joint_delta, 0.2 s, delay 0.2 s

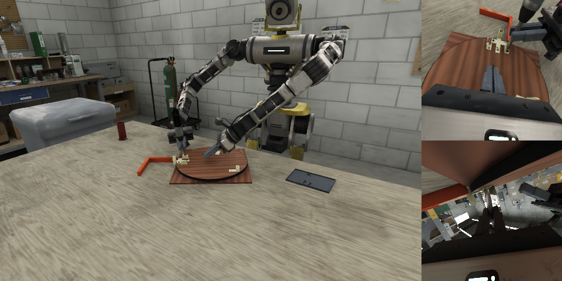R joints 13 55 -43 83 -2 24 -124, 507 -263 70, 76 62 -21, -61 78 10, 10. L joints 82 -2 -131 71 -11 -8 -67, 496 -150 52, 35 -70 -62, -90 -44 -1, 2. Torso joints 434. Base. Camera 1280 328 481, -80 -47 -37, -49 87 -4

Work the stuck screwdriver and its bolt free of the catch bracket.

R643495377355403707588495 L500500500499500500500498 B500500500
